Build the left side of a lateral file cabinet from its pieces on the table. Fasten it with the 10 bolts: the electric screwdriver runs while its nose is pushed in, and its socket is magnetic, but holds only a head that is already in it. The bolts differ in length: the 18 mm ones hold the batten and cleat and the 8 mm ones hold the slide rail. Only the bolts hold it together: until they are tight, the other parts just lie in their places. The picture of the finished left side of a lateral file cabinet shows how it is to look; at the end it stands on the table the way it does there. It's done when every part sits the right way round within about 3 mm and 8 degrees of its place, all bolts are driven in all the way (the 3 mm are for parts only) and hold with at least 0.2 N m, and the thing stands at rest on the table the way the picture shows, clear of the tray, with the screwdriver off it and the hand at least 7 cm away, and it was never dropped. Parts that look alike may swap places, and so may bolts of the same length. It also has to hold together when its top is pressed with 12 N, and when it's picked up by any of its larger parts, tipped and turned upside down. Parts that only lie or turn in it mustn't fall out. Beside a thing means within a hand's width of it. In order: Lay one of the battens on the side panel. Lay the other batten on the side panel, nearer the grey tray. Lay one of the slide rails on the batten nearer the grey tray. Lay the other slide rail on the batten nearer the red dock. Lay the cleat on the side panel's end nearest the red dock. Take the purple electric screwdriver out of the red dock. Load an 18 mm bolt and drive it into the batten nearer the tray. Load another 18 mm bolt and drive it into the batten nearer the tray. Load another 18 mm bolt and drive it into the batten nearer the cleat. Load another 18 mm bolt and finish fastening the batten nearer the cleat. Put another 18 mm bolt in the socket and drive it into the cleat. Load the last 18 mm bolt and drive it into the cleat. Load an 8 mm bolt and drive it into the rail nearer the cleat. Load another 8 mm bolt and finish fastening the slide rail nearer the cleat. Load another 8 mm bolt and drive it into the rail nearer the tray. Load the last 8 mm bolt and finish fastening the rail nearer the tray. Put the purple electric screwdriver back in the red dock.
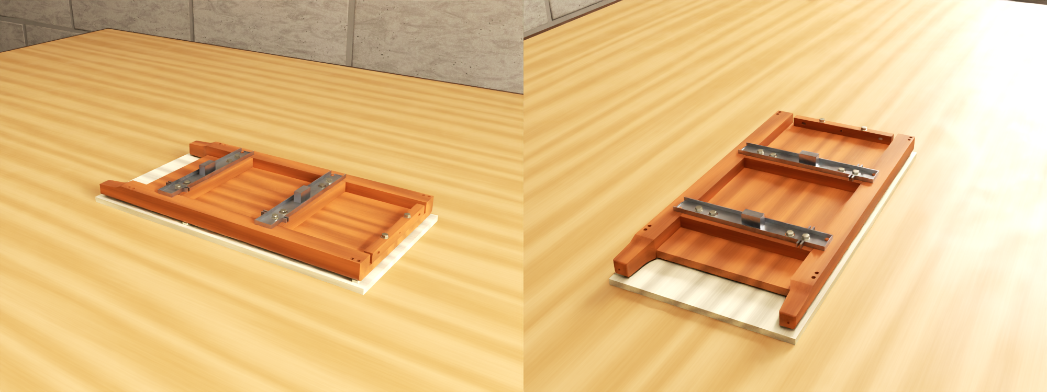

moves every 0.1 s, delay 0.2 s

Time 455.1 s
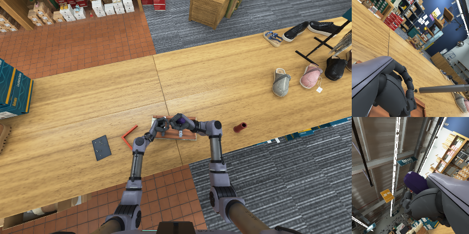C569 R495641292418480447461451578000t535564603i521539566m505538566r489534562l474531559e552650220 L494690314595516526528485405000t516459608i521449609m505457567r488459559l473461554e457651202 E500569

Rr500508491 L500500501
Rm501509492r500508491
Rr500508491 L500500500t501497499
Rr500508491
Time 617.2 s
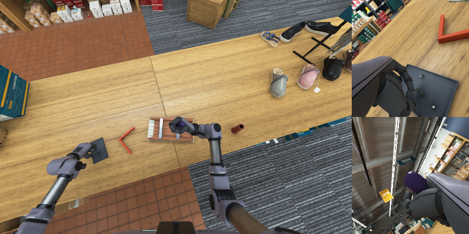C569 R494646285417481447461452579000t535564603i521539566m505538566r489534562l474531559e550652214 L372714270502600494493494400000t516460608i521449609m505455563r488457555l472461551e385623181 E500569

Ri500506493m501509491r501508492l499509488 L547489517498492481500
Ri500506493m501509491r501508492l499509488 L548490517499492481500
Ri500506493m501509492r501508492l499509488 L548490516499492482500
Ri500506493m501509492r501508491l499509488 L546490514499493482500
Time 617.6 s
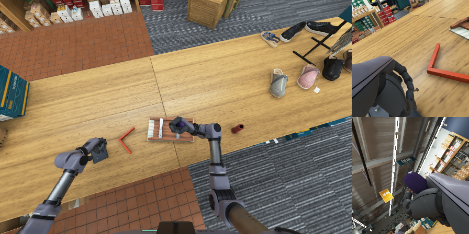C569 R494646285417481447461452579000t535564603i521539566m505538566r489534562l474531559e550652214 L392708277528596492503491400000t516460608i521449609m505455563r488457555l472460550e388627183 E500569

Ri500506493m501509491r501508491l499509488 L546491514500493482500
Ri500506493m501509491r501508491l499509488 L548492516501492482500
Ri500506493m501509491r501508491l499509488 L549493517502492482500
Ri500506493m501509491r501508492l499509488 L549494516502493482500
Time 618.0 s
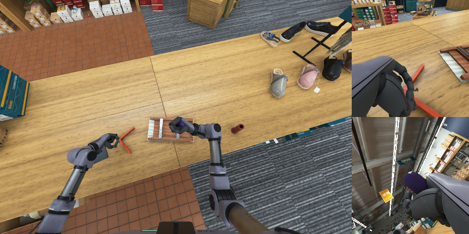C569 R494646285417481447461452579000t535564603i521539566m505538566r489534562l474531559e550652214 L414704284554584496511488401000t516460608i521449609m505455563r488457555l472460550e396634184 E500569

Ri500506493m501509491r501508492l499509488 L547496516502493482500
Ri500506493m501509491r501508492l499509488 L547497516503492482500
Ri500506493m501509491r501508491l499509488 L546496515503492483500
Ri500506493m501509491r501508491l499509488 L547495514504492483500
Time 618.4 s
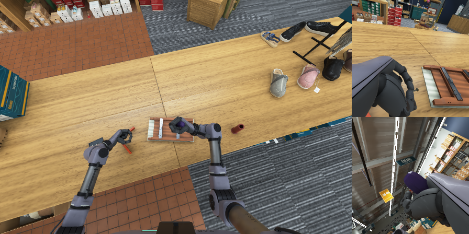C569 R494646285417481447461452579000t535564603i521539566m505538566r489534562l474531559e550652214 L436700291574567505519486403000t516460608i521449609m505455563r488457555l472460550e411643186 E500569

Ri500506493m501509491r501508491l499509488 L548496514504493483500
Ri500506493m501509492r501508491l499509488 L550497514505493483500
Ri500506493m501509492r501508492l499509488 L550498514505493484500
Ri500506493m501509491r501508492l499509488 L549499513505492484500
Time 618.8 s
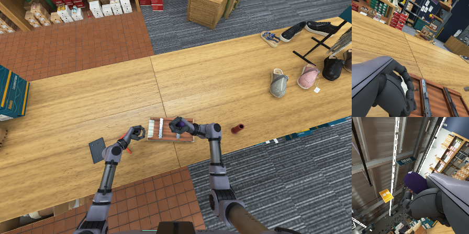C569 R494646285417481447461452579000t535564603i521539566m505538566r489534562l474531559e550652214 L457698298588545517526486405000t516460608i521449609m505455563r488457555l472460550e428650188 E500569

Ri500506493m501509491r501508492l499509488 L548499512505493485500
Ri500506493m501509491r501508491l499509488 L545498511505494487500
Ri500506493m501509491r501508491l499509488 L538498510504496491500
Ri500506493m501509491r501508491l499509488 L528499506
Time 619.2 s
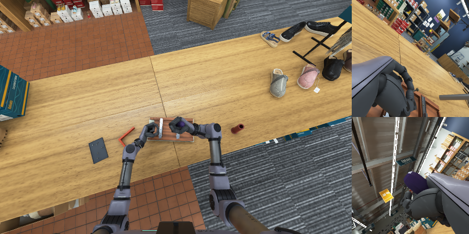C569 R494646285417481447461452579000t535564603i521539566m505538566r489534562l474531559e550652214 L479696304593522530533486407000t516460608i521449609m505455563r488457555l472460550e446652191 E500569

Ri500506493m501509491r501508492l499509488 L516500503
Ri500506493m501509491r501508492l499509488 L507500501500500500500
Ri500506493m501509491r501508492l499509488
Ri500506493m501509491r501508491l499509488
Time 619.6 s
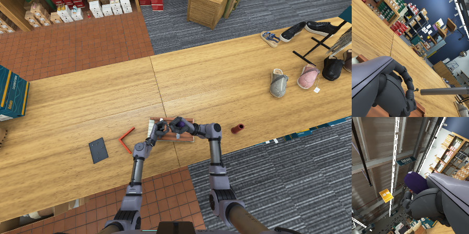C569 R494646285417481447461452579000t535564603i521539566m505538566r489534562l474531559e550652214 L492695307593513534535487407000t516460608i521449609m505455563r488457555l472460550e456652195 E500569

Ri500506493m501509492r501508491l499509488
Ri500506493m501509492r501508491l499509488
Ri500506493m501509492r501508492l499509488
Ri500506493m501509491r501508492l499509488
Ri500506493m501509491r501508492l499509488
Ri500506493m501509491r501508491l499509488
Ri500506493m501509491r501508491l499509488
Ri500506493m501509491r501508491l499509488
Ri500506493m501509491r501508491l499509488
Ri500506493m501509491r501508492l499509487
Ri500506493m501509491r501508492l499509487
Ri500506493m501509491r501508492l499509488 Li499507495
Ri500506493m501509492r501508492l499509488
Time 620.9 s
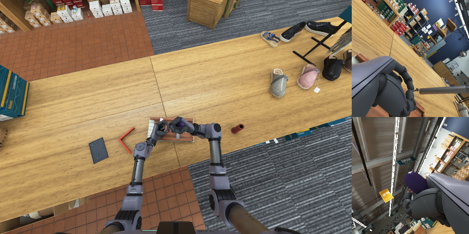C569 R494646285417481447461452579000t535564603i521539566m505538566r489534562l474531559e550652214 L492695307593513534535486407000t516460608i521449609m505455563r488457555l472460550e456652195 E500569

Ri500506493m501509492r501508492l499509488
Ri500506493m501509492r501508492l499509488
Ri500506493m501509491r501508492l499509488
Ri500506493m501509491r501508492l499509488 Lt500496498
Ri500506493m501509491r501508492l499509488
Ri500506493m501509492r501508492l499509488
Ri500506493m501509492r501508492l499509488
Ri500506493m501509492r501508491l499509488
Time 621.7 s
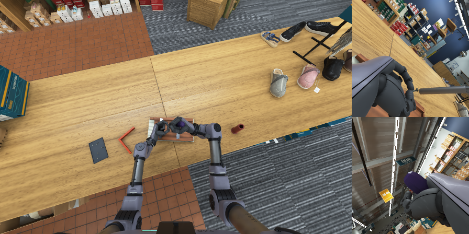C569 R494646285417481447461452579000t535564603i521539566m505538566r489534562l474531559e550652214 L492695307593513534535486407000t515460608i521449609m505455563r488457555l472460550e456652195 E500569

Ri500506493m501509491r501508491l499509488
Ri500506493m501509491r501508492l499509488 Li500505496
Ri500506493m501509491r501508492l499509488 L501501500502500501500t502498500i500503497m500500501r500501501l500500501
Ri500506493m501509492r501508492l499509488 L501502501505501502500m500500502r500501502l500501502
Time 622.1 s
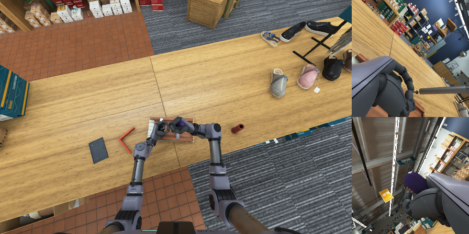C569 R494646285417481447461452579000t535564603i521539566m505538566r489533562l474531559e550652214 L492695307593513534535486407000t514460607i521450609m505455563r488457555l472460550e456652195 E500569

Ri500506493m501509492r501508492l499509488 L501503501507502503500m500501503r500501503l500501503
Ri500506493m501509492r501508492l499509488 L501502501508502503500i500504497r500501503
Ri500506493m501509491r501508492l499509488 L501500501506501502500m500500502
Ri500506493m501509491r501508492l499509488
